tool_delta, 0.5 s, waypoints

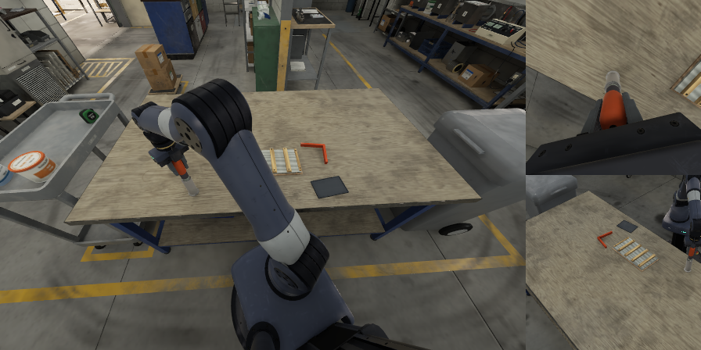R -314 520 424, 2 100 -2, 62 0 78, 34. Base. Camera 688, 0 80 60, 100 0 0

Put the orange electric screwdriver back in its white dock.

R499500503500500500490 B500500500
